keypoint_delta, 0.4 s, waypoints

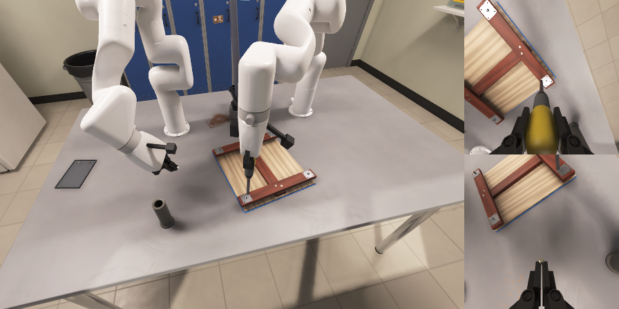R -223 539 486, 51 85 15, -12 25 -96, 2. L 44 442 426, -1 100 -1, -26 -1 -97, 34. Camera 658, -1 71 71, 100 2 0

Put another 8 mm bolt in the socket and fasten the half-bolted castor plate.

R558495488502498499515489507 L500508501510500533492499467
